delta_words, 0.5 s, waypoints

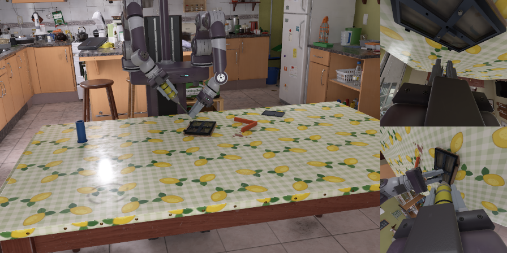R -99 408 1644, 59 80 11, -79 60 -14, 36. L -6 515 1662, -64 76 -12, 19 0 -98, 16. Base. Camera 602, -1 33 94, 100 3 0

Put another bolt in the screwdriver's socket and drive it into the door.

R left 4 up 6 tipaway 0 close 9 L right 5 up 5 B500500500
